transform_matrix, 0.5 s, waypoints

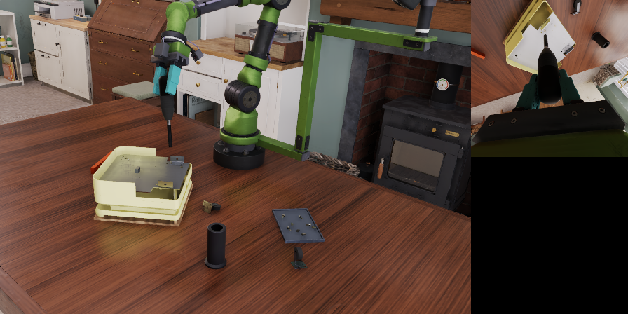R 292 -28 1039, 47 26 -84, -11 96 24, 37. Camera 1057 870 1362, -70 -59 -40, -66 75 5
matrix: -0.875 -0.113 0.470 0.292 0.017 0.964 0.264 -0.028 -0.483 0.240 -0.842 1.039; gripper: 0.037

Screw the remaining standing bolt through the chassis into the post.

matrix: -0.868 -0.042 0.494 0.291 0.103 0.960 0.261 -0.030 -0.485 0.278 -0.829 1.024; gripper: 0.027
